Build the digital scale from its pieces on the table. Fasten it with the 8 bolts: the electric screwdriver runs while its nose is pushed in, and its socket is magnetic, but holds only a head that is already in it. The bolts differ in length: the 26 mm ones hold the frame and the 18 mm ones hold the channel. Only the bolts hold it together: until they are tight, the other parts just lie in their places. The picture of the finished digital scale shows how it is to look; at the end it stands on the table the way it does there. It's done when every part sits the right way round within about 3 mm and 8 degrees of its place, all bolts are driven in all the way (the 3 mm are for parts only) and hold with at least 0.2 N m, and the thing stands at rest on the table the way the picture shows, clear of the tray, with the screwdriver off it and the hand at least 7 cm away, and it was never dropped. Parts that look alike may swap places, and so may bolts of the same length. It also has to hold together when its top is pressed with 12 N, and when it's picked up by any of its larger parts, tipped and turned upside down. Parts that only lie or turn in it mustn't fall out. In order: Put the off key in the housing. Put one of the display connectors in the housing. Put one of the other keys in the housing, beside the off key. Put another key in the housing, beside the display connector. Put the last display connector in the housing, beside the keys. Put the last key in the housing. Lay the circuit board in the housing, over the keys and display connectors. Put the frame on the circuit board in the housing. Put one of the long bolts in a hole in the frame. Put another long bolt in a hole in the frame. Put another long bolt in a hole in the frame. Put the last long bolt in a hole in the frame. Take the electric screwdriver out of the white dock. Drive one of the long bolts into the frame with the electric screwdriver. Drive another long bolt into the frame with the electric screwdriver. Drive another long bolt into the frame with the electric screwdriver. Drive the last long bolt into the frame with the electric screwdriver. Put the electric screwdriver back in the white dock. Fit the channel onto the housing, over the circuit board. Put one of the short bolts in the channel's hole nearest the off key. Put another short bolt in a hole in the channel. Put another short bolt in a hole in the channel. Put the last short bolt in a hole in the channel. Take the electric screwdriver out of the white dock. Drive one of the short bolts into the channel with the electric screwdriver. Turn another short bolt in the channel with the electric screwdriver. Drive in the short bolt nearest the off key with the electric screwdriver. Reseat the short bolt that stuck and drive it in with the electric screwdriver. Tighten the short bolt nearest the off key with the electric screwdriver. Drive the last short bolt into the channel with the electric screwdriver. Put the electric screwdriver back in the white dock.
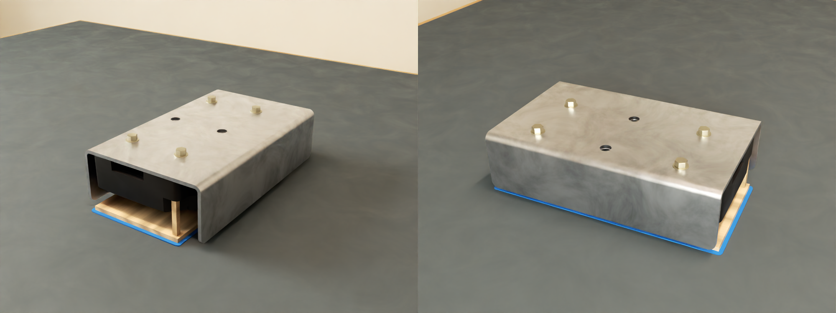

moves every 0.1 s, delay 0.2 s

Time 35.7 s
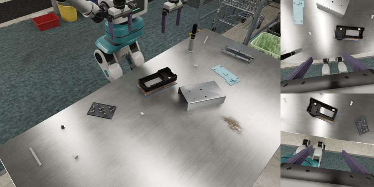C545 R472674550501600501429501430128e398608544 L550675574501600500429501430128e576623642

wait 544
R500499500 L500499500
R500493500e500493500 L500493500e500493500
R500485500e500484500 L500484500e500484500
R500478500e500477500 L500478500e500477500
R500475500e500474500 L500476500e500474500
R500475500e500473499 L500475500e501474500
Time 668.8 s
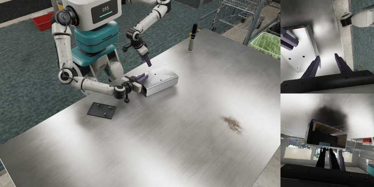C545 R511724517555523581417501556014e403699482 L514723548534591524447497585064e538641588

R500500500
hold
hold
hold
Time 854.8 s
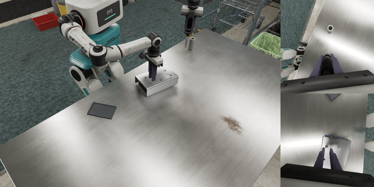C545 R519720502501600500448501585020e451656470 L582690588499600500598501478030e544642649

hold
hold
hold
hold
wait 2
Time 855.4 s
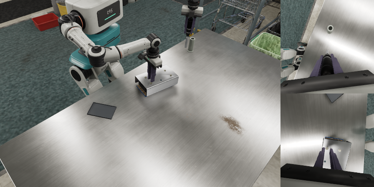C545 R519720502501600500448501585020e451656469 L582690588499600500598501478030e544642649

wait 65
R498498495 L498499497500504500500
R495496489 L494500493500510500500
R491493481 L489500487500519500500
R487490473 L485500481500527500500
R483488465 L481500474500534500500
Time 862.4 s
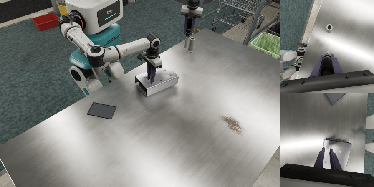C545 R517719498501600500447501585020e448655467 L581690586499600500594501467030e544643648

R482488461 L478499469500540500500
R483489463 L477499469500542500500e503497480
R484490469 L477500470500542500500
R488492477 L478499471500542500500
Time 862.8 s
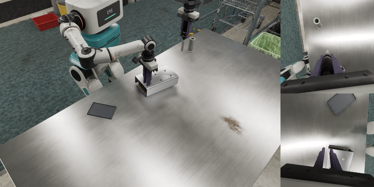C545 R510714482501600500448501585020e437652460 L572690574500600501563501422030e546643640

R493495485 L477499471500542500500
R497497493 L478499470500542500500
L478499470500542500500e499496475
L477499470499542500500
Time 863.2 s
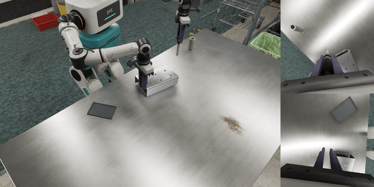C545 R506711474501600500448500585020e433651458 L562690561501600501503501400030e546643630

R499500500 L477499471499543500500e498493477
L477498471500543500500e496488475
L477499470500541500500
L480499473500537500500
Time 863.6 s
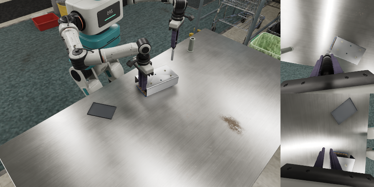C545 R506710473501600500448501585020e433651458 L552690548501600501441501419030e545639619

L484498477499532500500e495496479
L488499484499524500500
R500500500 L493499490500515500500
L497500495500507500500
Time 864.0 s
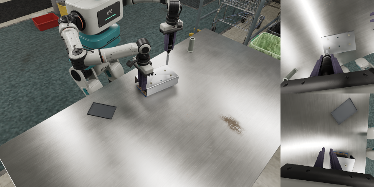C545 R506710473501600500448501585020e433651458 L544690536501600500408501461030e543638609

hold
hold
L500499500500500500500
hold
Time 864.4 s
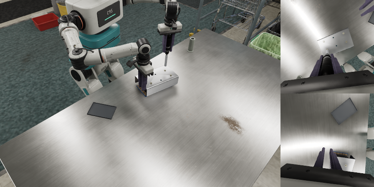C545 R506710473501600500448501585020e433651458 L543690534501600500405501470030e543638608

hold
hold
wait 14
L499506501
L499514501
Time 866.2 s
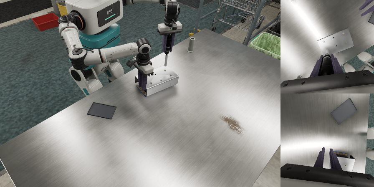C545 R506710473501600500448501585020e433651458 L543690534501600500405501470030e543638608

L500517501
L500515500
L500511500
L500507500
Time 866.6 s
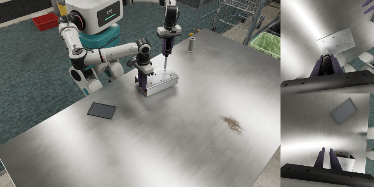C545 R506710473501600500448501585020e433651458 L543697535501600500405501470030e543642608

L500504500
L500505500
L500506500
L500506500
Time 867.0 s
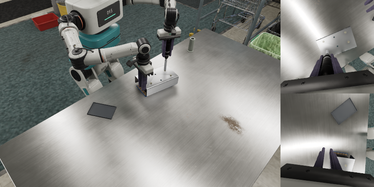C545 R506710473501600500448501585020e433651458 L543699535501600500405501470030e543643609

hold
hold
hold
hold
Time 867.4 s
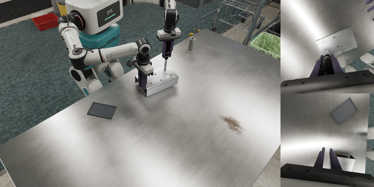C545 R506710473501600500448501585020e433651458 L543700535501600500405501470030e544644609

hold
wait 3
Le498530494
hold
hold
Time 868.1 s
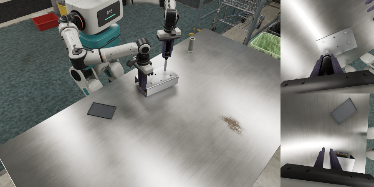C545 R506710473501600500448501585020e433652458 L543700535502600500405501470030e543649608

hold
hold
hold
hold
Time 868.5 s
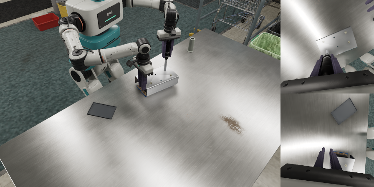C545 R505710473501600500448501585020e433653458 L543700535502600500405501470030e543651607

hold
hold
hold
hold
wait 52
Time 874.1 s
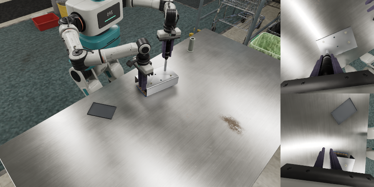C545 R506710473501600500448501585020e433653458 L543700535501600500405501470030e543651607

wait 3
L500502500500496500500
L499502500500488500500e501493502
L500502500500483501500
L500502500500482501500e500495501
Re500503500 L500502500500482500500
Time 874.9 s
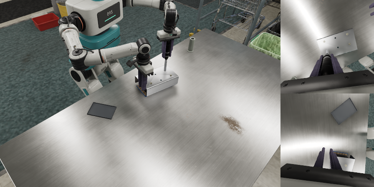C545 R506710473501600500448501585020e433652458 L543700535501600500410501456030e543649608

L499502500500482500500e500500500
L500501500500482501500
L499501500500482501500
L499501500500482500500
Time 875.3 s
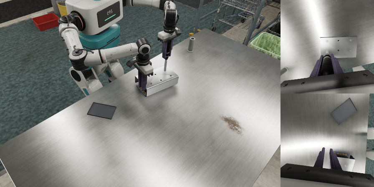C545 R506710473501600500448501585020e433652458 L543700535501600500426501433030e543649608

L499501500500482500500
L499502500500481501500
L499502500500482501500
L499501500500482501500e500498500
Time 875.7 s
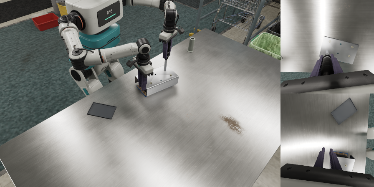C545 R506710473501600500448501585020e433652458 L543700535502600500447501415030e543649608

Re500503500 L499501500500482501500
L499502500500482501500e500500501
Re500503500 L499501500500482501500
L499500500500482501500e500498500
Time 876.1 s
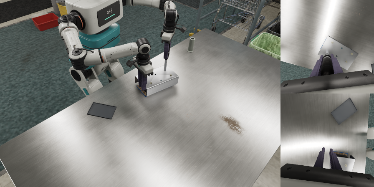C545 R505711473500600500448500585020e433652458 L543700535501600501472501404030e543649608

Re500503500 L499500500500482501500
L499501500500486501500e500499500
hold
L499501500500499501500
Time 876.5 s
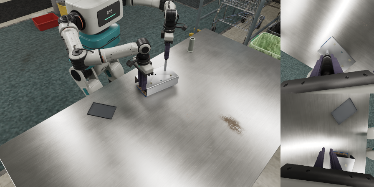C545 R505710473500600500448500585020e433652458 L543700535501600501498501400030e543649608

hold
L499501500500500501500
hold
hold
hold
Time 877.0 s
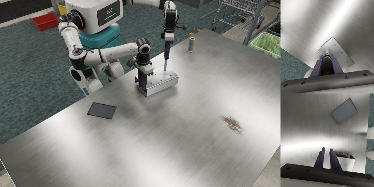C545 R506710473501600500448501585020e433652458 L543700535501600501499501400030e543649608

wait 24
L499501500500490501500
L499501500500468501500
L499501500500462501500
L499501500500479501500
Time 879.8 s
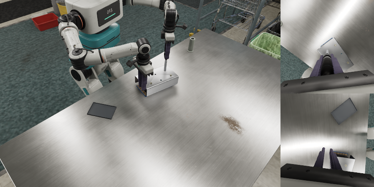C545 R506710473501600500448501585020e433652458 L543700535501600501522501402030e543649608

L499501500500494501500
hold
hold
hold
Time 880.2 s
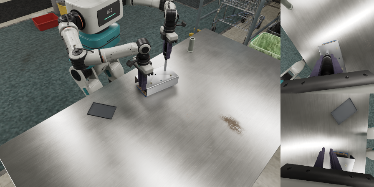C545 R506710473501600500448501585020e433652458 L543700535501600501540500408030e543650608

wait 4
L499498500
L499492500e500493500
L499483500e500484501
Re500502500 L498475501e500476501
L499477500e499475501
L500482499e498480500
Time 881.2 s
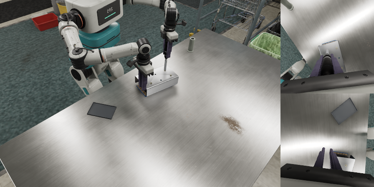C545 R506710473500600500448501585020e433651458 L542695535500600501540501408030e543643608

L500487499
hold
hold
hold
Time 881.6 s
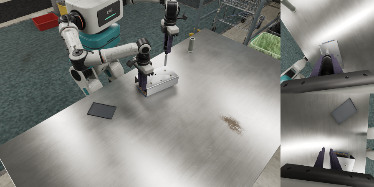C545 R506710473501600500448501585020e433652458 L542689535500600501540501408030e543638608

L500499500
hold
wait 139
R500500500500500499519 L500499500500501500500
R498502500501500497500 L499499498500505500500
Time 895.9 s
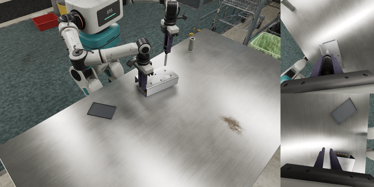C545 R506710473501600500448501585020e433652458 L542690535500600501540501408030e543638608

R495505500503500495538 L497499495500510500500
R491509500506500490500 L494499491500518500500
R487512500509500485540 L491499488500527500500
R484514500512500481532 L489499485500534499500
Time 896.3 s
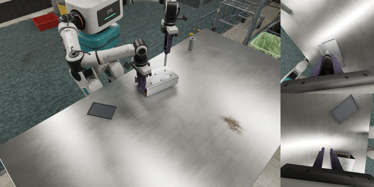C545 R504713473510599504448501585046e425655455 L541690533500600501524501403030e542639605

R482516500514500479533 L487499483500539499500
R482515501514500478500 L486498482500542500500e492496483
R483513503514500477516 L486498482500542500500
R487512508514500476500 L487498481499542500500
